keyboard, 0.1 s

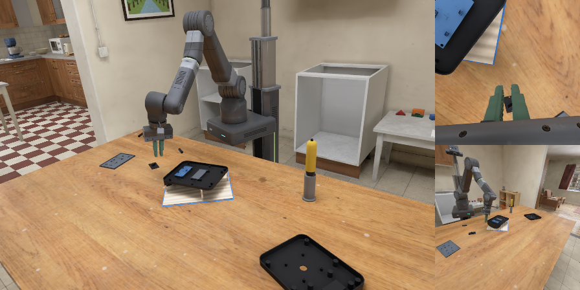R -283 511 1131, -15 98 11, -92 -10 -38, 11. Base. Camera 630, -3 40 92, 100 8 0

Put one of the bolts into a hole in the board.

> a12 f2 w8 k1 e4
